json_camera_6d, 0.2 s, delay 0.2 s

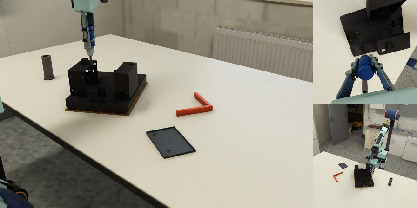R -258 -239 1295, 0 91 42, -18 41 -89, 36. Base. Camera 514, 0 -91 -42
{"arm": {"position": [-0.258, -0.239, 1.295], "rotation": [0.983, 0.073, -0.168, -0.183, 0.415, -0.891], "gripper": 0.036}, "base": [0.000, 0.000, 0.000]}

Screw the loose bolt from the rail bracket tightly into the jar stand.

{"arm": {"position": [-0.258, -0.237, 1.296], "rotation": [0.983, 0.073, -0.168, -0.183, 0.415, -0.891], "gripper": 0.001}, "base": [0.000, 0.000, 0.000]}
